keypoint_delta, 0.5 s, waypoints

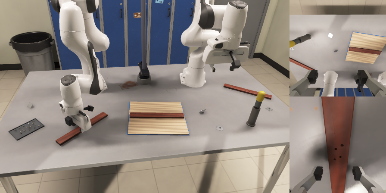R -332 781 892, 1 100 1, 77 0 -64, 60. L 367 451 929, 0 100 1, -99 0 -16, 80. Camera 1576, 1 55 84, 100 -2 0

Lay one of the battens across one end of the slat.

R500517500499499500499499500 L500500500
